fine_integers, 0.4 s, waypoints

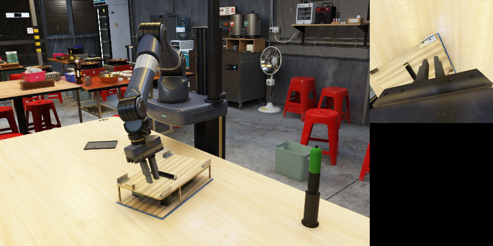R 478 459 869, -14 17 -97, 98 13 -12, 17. Base. Camera 977 1286 1332, -58 -76 -29, -79 61 -3
47829,45939,86879,-19320,-21864,-486,1655,0,0,0

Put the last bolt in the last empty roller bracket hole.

46078,37168,86879,-22206,-16355,1631,1655,4,-17,1
